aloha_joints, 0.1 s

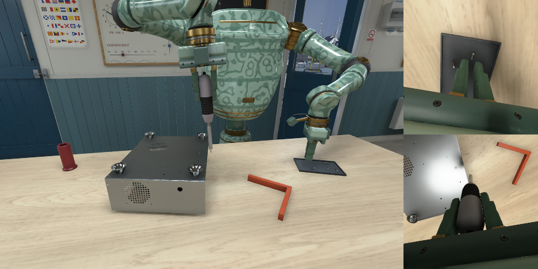R joints 105 52 -100 99 -113 98 31, 496 -265 286, 2 8 -100, 26 96 8, 31. L joints 64 32 -91 94 88 -88 156, 427 133 39, 0 -2 -100, -90 44 -1, 9. Torso joints 363. Base. Camera 980 -356 364, -92 15 -35, 16 99 -1
[1.118, 0.551, -1.587, 1.644, 1.531, -1.539, 2.724, 0.08, 1.829, 0.901, -1.752, 1.721, -1.970, 1.716, 0.543, 0.29, 0.363, 0.000, 0.000, 0.000]

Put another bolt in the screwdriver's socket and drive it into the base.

[1.104, 0.532, -1.597, 1.617, 1.505, -1.535, 2.718, 0.09, 1.863, 0.887, -1.800, 1.659, -2.006, 1.771, 0.467, 0.00, 0.363, 0.000, 0.000, 0.000]
